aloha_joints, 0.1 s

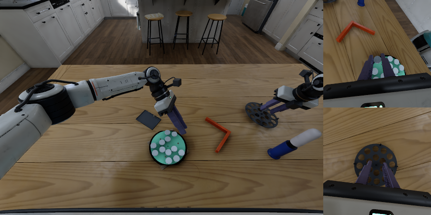R joints 88 68 -110 69 -85 51 25, 549 -551 57, 33 -3 -94, -40 -91 -11, 37. L joints 74 9 -90 63 -59 73 -55, 419 -93 84, -44 -52 -73, -90 27 35, 26. Torso joints 348. Base. Head 0 50. Camera 147 0 553, 64 0 -77, 0 -100 0
[1.293, 0.162, -1.577, 1.097, -1.027, 1.273, -0.962, 0.20, 1.539, 1.192, -1.911, 1.209, -1.485, 0.888, 0.443, 0.29, 0.348, 0.000, 0.000, 0.000, -0.001, 0.873]

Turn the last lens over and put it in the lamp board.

[1.333, 0.118, -1.626, 1.084, -1.044, 1.314, -1.263, 0.18, 1.568, 1.194, -1.935, 1.215, -1.478, 0.894, 0.445, 0.26, 0.343, 0.000, 0.000, 0.000, -0.001, 0.873]
